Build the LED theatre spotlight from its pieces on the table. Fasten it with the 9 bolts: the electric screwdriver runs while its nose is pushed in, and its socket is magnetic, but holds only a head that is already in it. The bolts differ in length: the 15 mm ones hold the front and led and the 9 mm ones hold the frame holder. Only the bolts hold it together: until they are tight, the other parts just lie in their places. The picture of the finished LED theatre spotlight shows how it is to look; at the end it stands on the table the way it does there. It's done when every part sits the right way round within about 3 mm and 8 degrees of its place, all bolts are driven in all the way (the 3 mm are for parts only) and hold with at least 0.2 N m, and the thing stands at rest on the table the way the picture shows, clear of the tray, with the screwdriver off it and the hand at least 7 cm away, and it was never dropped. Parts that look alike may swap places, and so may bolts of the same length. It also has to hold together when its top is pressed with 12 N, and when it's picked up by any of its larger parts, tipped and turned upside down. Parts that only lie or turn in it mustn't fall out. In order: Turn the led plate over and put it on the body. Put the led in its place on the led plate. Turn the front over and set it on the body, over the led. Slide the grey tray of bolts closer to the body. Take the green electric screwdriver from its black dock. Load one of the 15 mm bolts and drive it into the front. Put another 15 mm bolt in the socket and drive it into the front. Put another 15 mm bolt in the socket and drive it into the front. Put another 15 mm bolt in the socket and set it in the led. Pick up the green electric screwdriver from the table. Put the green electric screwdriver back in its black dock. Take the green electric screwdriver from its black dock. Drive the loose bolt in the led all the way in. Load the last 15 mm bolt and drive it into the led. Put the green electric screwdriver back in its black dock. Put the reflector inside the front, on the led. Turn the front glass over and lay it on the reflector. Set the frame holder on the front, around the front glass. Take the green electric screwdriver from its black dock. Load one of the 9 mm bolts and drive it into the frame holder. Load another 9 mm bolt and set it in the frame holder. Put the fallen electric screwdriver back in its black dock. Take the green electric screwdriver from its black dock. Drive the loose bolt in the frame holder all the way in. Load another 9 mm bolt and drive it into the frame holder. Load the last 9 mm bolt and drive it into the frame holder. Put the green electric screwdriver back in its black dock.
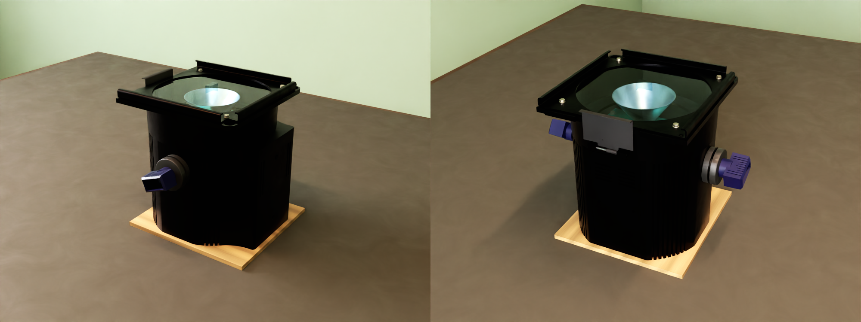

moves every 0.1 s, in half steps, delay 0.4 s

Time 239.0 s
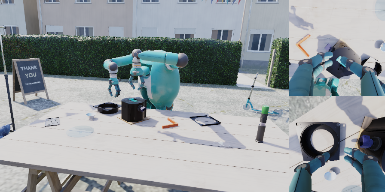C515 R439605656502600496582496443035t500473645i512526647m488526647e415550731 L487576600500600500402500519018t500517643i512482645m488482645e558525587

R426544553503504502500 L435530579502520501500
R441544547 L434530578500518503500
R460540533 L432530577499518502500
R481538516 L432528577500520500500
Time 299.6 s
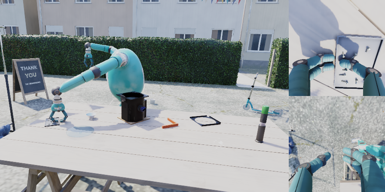C515 R336570850500600500599500486030t500476645i512523647m488523646e396524891 L347644596498600500408499461010t500514629i512487630m488487630e406556632

Li500508496m500508496
Lt500492496i500509496m500509496
Lt500491495m500510495
hold
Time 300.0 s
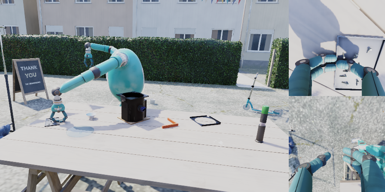C515 R336570850500600500599500486030t500476645i512523647m488523646e396524891 L347645596499600500408499461000t500507625i512492629m488491629e406557632

Li500509495
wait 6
L502506501
L505508506501494498500
L511508512501488498500t500491495
L518510523501484498500
L529510535501482498500m500509495
L540512547501482498500t500488493i500506497
L550512554502482497500
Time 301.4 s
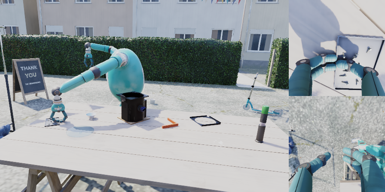C515 R336570849500600500599500486030t500476645i512523647m488523646e396524891 L347644596499600500409499460000t500508626i512492629m488492629e406556632

L555514558503480495500
L555516558503480495500i500505497m500505497
L557514559503482495500m500502499
L560514561503484495500
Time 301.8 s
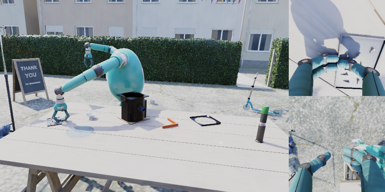C515 R335570849500600500599500486030t500476645i512523647m488523646e396524891 L350644600497600499414498449000t500511628i512496627m488495628e413552627

L561516559503484495500
L559514556503484495500t500488493i500501499
L555508558502484497500t500487494i500503500m500503500
L555508560502484497500
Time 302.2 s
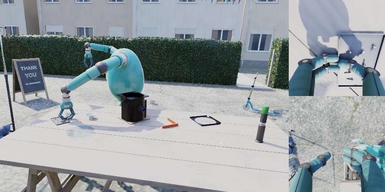C515 R335570849500600500599500486030t500476645i512523647m488523646e396524891 L358644610498600499422498437000t500511628i512496628m488500625e421545623

L555514560502486497500i500503499m500503499
L555510558503488495500t500487493
L553510557503490495500i500504498m500503498
L543510547502492497500i500503498
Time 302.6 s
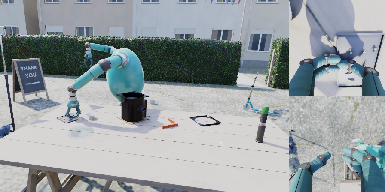C515 R335570849500600500599500486030t500476645i512523647m488523646e396524891 L367644619498600499431498428000t500509627i512499626m488500626e428540621

L534512536
L526512525504498498500t500488493i500503498m500503498
hold
Lt500488493i500504498m500504498
